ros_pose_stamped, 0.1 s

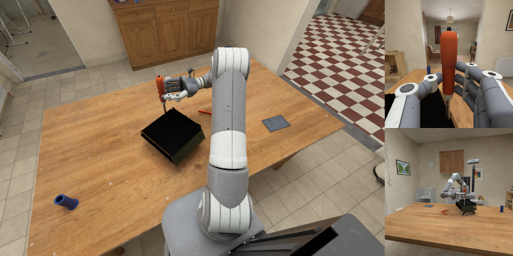R 611 -8 274, -1 100 1, 100 1 -4, 22, tips 0 -25 176, 30 21 178, 0 21 178, -30 22 178. Base. Camera 8 125 775, 56 -26 -79, -42 -91 0
pose: {position: {x: 0.6112, y: -0.0081, z: 0.2742}, orientation: {x: -0.505, y: -0.490, z: -0.492, w: 0.514}}
gripper: {position: 0.0225}
thumb: {thumb_x: 0.0000, thumb_y: -0.0246, thumb_z: 0.1755}
index: {index_x: 0.0303, index_y: 0.0205, index_z: 0.1779}
middle: {middle_x: 0.0000, middle_y: 0.0212, middle_z: 0.1780}
ring: {ring_x: -0.0303, ring_y: 0.0224, ring_z: 0.1776}
base: {forward: 0.0000, left: 0.0000, turn_left: 0.000}

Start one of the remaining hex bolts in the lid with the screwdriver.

pose: {position: {x: 0.6112, y: -0.0082, z: 0.2721}, orientation: {x: -0.505, y: -0.490, z: -0.491, w: 0.514}}
gripper: {position: 0.0079}
thumb: {thumb_x: 0.0000, thumb_y: -0.0009, thumb_z: 0.1659}
index: {index_x: 0.0303, index_y: 0.0077, index_z: 0.1730}
middle: {middle_x: 0.0000, middle_y: 0.0081, middle_z: 0.1733}
ring: {ring_x: -0.0303, ring_y: 0.0097, ring_z: 0.1736}
base: {forward: -0.0001, left: 0.0000, turn_left: 0.000}
